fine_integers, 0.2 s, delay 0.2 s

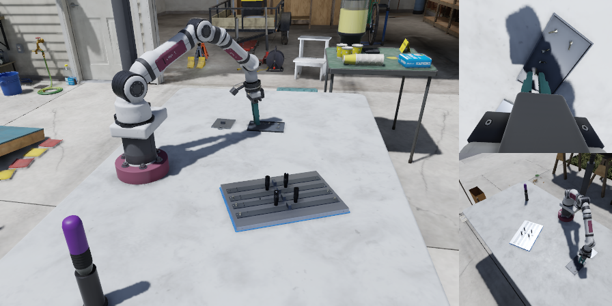R 320 432 779, 11 5 -99, 44 -90 0, 12. Camera 501 -946 1355, -19 87 -46, 98 20 -3
31961,43202,77881,-30296,-7070,-1855,1199

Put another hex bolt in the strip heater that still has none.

31887,43140,77486,-30291,-7080,-1860,1199
